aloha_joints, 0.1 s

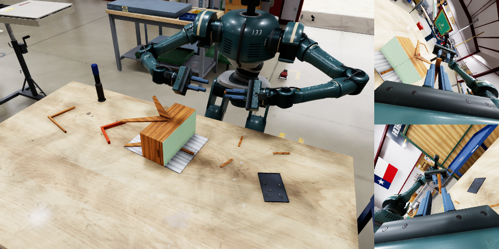R joints 52 52 -58 105 -28 45 -41, 442 -55 339, 0 100 0, 77 0 -64, 24. L joints 73 57 -83 109 -16 32 -41, 448 50 332, 11 -99 -11, -68 -15 72, 10. Torso joints 415. Base. Camera 1321 270 860, -72 -33 -61, -42 91 1
[1.281, 1.000, -1.455, 1.909, -0.284, 0.555, -0.717, 0.09, 0.914, 0.904, -1.011, 1.826, -0.482, 0.788, -0.720, 0.22, 0.415, 0.000, 0.000, 0.000]

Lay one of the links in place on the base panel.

[1.247, 0.889, -1.378, 1.825, -0.257, 0.619, -0.804, 0.00, 0.914, 0.905, -1.011, 1.826, -0.481, 0.789, -0.720, 0.22, 0.415, 0.000, 0.000, 0.000]
